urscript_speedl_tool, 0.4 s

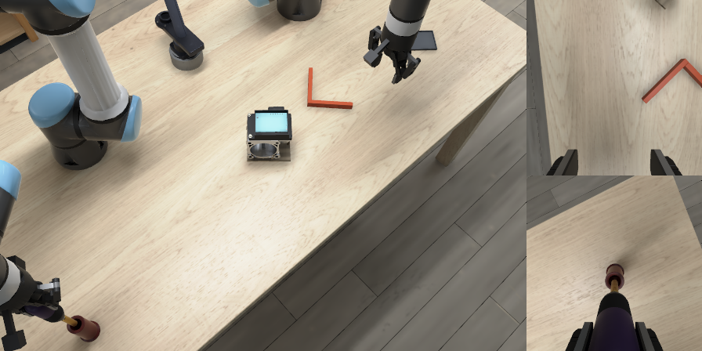R -410 881 186, 2 100 -1, -96 2 -27, 35. L 301 915 761, 1 100 1, -64 0 77, 60. Camera 1163, 0 89 46, 100 0 0

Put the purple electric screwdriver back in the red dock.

speedl(in_tool([0.002, 0.005, 0.021, 0.00, 0.00, 0.00]), a=5) # right
rq_move(185) # right
speedl(in_tool([0.000, 0.000, 0.000, 0.00, 0.00, 0.00]), a=5) # left
rq_move(76) # left
